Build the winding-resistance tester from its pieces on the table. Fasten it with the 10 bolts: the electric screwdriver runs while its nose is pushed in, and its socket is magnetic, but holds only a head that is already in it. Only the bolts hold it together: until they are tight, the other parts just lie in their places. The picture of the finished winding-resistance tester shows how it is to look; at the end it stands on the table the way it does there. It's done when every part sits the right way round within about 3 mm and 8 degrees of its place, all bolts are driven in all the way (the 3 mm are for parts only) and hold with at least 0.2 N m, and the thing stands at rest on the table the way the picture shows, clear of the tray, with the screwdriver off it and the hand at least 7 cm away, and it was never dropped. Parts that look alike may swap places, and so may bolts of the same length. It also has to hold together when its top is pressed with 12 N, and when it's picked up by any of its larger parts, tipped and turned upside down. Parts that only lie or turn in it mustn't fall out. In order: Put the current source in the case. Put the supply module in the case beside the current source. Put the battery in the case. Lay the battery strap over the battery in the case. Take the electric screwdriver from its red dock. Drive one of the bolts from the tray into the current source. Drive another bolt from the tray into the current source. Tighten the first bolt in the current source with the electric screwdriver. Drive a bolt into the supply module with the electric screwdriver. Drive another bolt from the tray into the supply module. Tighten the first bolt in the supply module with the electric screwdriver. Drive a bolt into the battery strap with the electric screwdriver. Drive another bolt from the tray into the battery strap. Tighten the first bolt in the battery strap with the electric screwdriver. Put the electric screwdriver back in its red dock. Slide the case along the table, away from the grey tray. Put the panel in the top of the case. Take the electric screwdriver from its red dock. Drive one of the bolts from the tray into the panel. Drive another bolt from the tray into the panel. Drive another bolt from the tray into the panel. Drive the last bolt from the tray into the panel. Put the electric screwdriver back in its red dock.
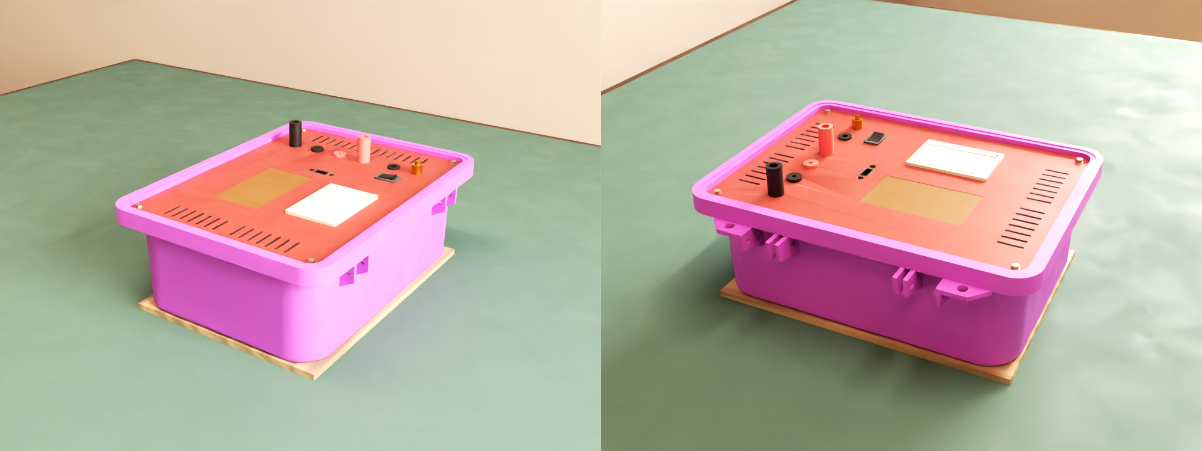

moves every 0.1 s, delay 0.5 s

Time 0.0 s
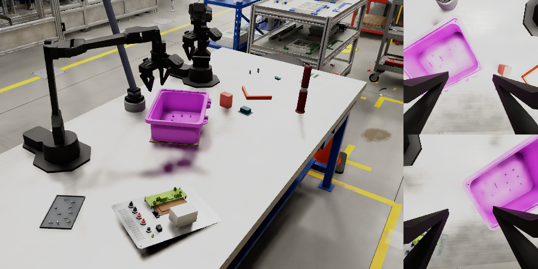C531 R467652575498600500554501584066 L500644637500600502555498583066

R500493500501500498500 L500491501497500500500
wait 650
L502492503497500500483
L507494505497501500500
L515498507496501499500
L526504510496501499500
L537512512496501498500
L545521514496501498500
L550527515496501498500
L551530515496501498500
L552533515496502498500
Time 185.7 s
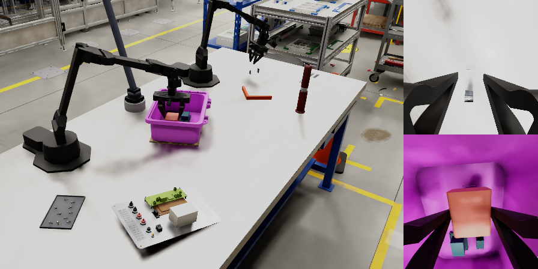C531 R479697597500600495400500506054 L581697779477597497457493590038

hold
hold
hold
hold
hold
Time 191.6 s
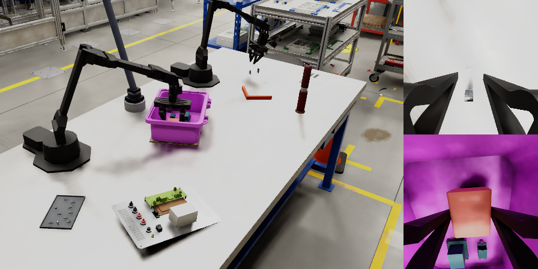C531 R480704598498600497400499507054 L581697779478597497457493590038

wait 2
R503495501
R504496502
R504497503
R504497503
R503496503
R503496502
R503497502
R504497502
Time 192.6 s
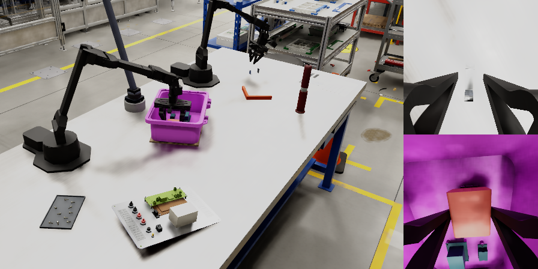C531 R480705598498600497400498507054 L581697779478597497457493590038

hold
hold
hold
hold
hold
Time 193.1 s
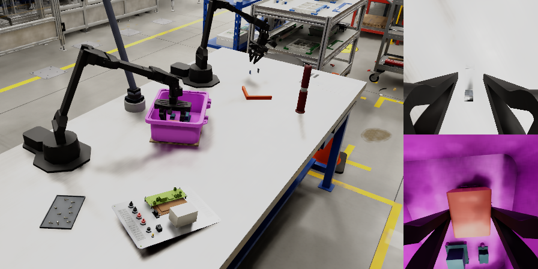C531 R480706598498600497400498507054 L581697779478597497457493590038

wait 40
R504494502502500498514
R504493501502500498509
R504492501
hold
hold
hold
hold
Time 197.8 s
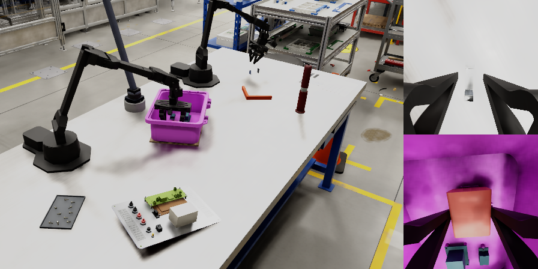C531 R480707598498600497400498507055 L581697779478597497457493590038

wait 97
R504490501 L502496501
R505483502502500497500 L501499500501499499500
R507475504503500495500 L499503499500499500500
R508467504 L497508498
R509460505503501494500 L496512497
R508456504 L496516495
R507457502 L497518493500500499500
R506462502 L497519493
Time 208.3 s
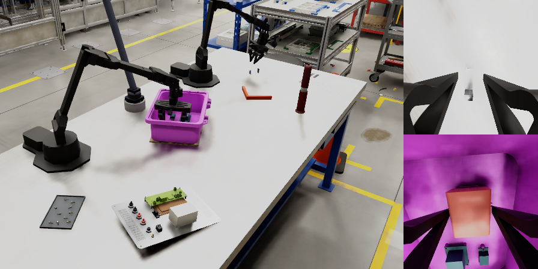C531 R480707598497600497400498507063 L581697779478598497456493590038

R506467502 L497518493
R506473502 L498514495
R506477502 L498510496
hold
hold
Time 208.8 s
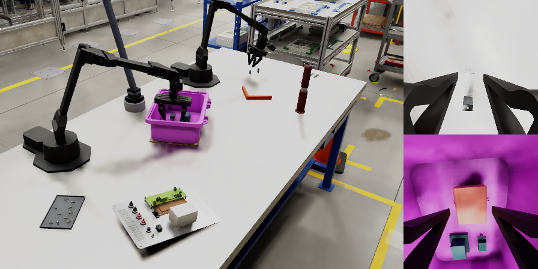C531 R480699598498600498400499507063 L579703778477597496456493590038

hold
hold
hold
hold
hold
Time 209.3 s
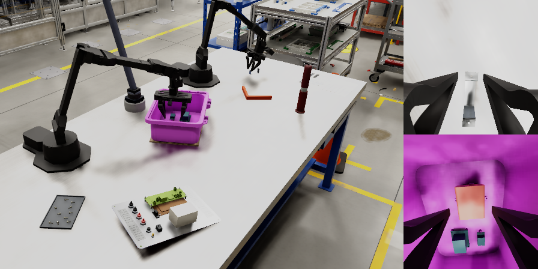C531 R480696598498600497400499507063 L578708777478597496456493590038

hold
L502499498500500499463
hold
hold
hold
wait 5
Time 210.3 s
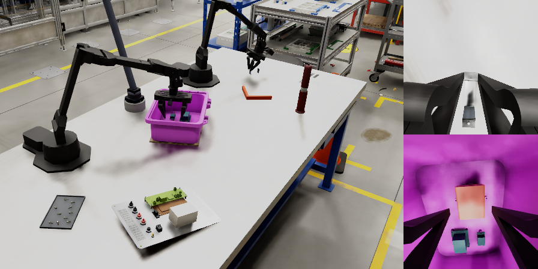C531 R480696598498600497400499507063 L578708777478597496456494590019

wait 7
R506482502503501496503 L502497499
R509484503506501497500 L504490500501500498500
R513486504511502499500 L507481501501500496500
R520482506521503500500 L509473497
R527477507529505501500 L511467492499501494500
R535470509538507500500 L509467479495503494500
R541463512544508498500 L507470465491505493500
R544457515548508495500 L508472451487507492500
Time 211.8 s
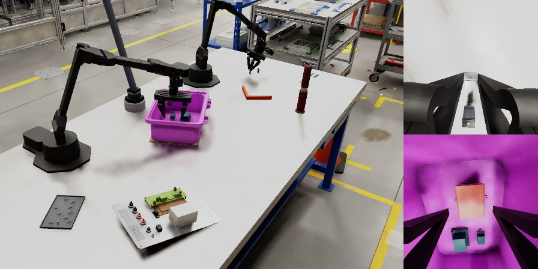C531 R481696598498600499400498508066 L578708777478597496456494590019

R545454516550509493500 L509474440483508491500
R547451516550509490500 L508477432481509491500
R548449515550511488500 L506477428480509490500
R549448513548513486500 L503477427480510490500
R549448511547515485500 L500477427480511490500
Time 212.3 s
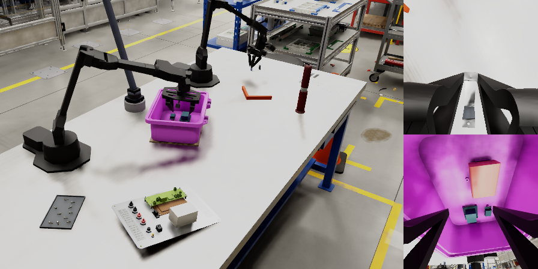C531 R490689601498592540401493511066 L579700770480598490458501591019

R548450508543516484500 L498478428480511491500
R545453505538516485500 L496479427480511491500
R536460504530514488500 L494480427480512492500
R526467504522511491500 L493481427480512493500
R516474503 L492482428480513495500
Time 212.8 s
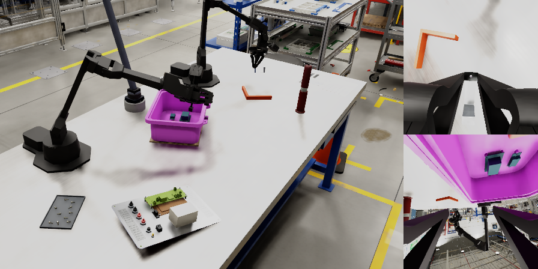C531 R507674606516548586402498520066 L580693745486593467470528591019

R508480504508503495500 L492483429480512496500
L492481428480513496500
L490480428480513497500
L483481429481513498500
L475482431481512500500
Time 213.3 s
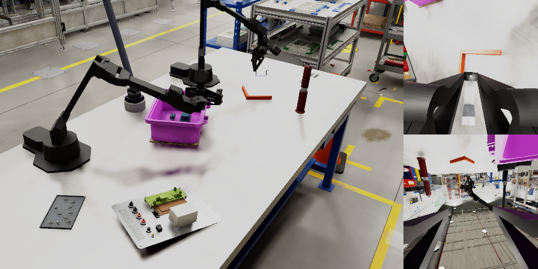C531 R521662608538506592407503538066 L577688717485582445487553584019

L471482434482512501500
L468483436482512502500
L469480436482512501500
L470478435482512500500
L469477434482512501500
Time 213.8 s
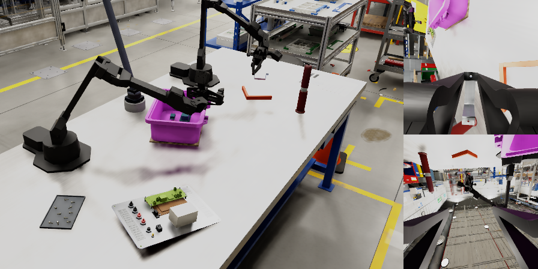C531 R523662608540502592408502540066 L570682690476567430502573569019

L469477434482512501500
L468477435482512502500
L465476437482511502500
L462475439483510503500
L459473440483510504500
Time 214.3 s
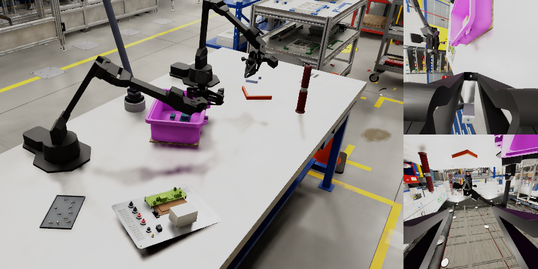C531 R523662608540502592408502540066 L557677666461549422509586550019

L456473443483510504500
L454473447483510504500
L453473453484509505500
L455474459486508505500
L463478468488506504500
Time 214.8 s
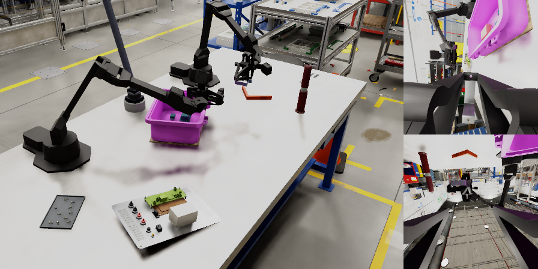C531 R523662608540502592408502540066 L542671644447530421510595530019

L473481476490505503500
L485485485
L494487491
hold
hold
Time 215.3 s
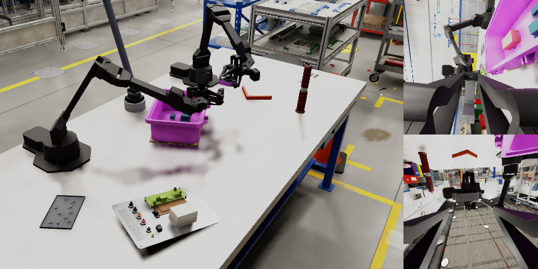C531 R523662608540502592408502540066 L523664626435512425504599512019

hold
hold
hold
hold
hold
hold
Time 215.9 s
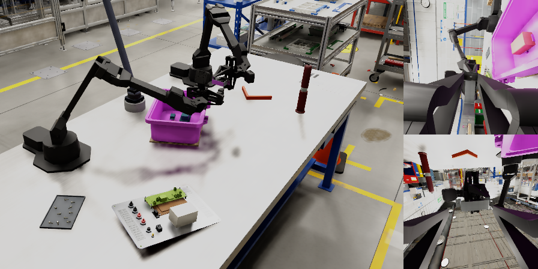C531 R523661608540502592408502540066 L518663622433507426501600508019

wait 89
R498482505501500496500 L500489499
R497476507502501495500 L500488500
R497473512503503495500
R497472517503504494500
R499474522503505495500 L501488500
R502479525503505496500
R504481524
R504481521503502497500
R505482516502501497500
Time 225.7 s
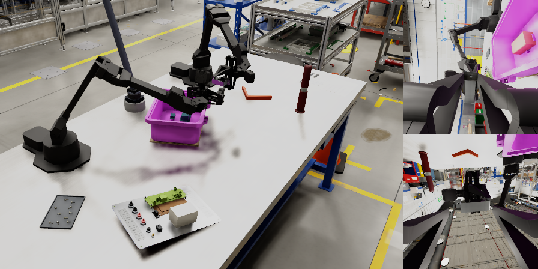C531 R523661609541501591409503541066 L518663622433506426502600507019

R506484512
hold
R503485506
hold
hold
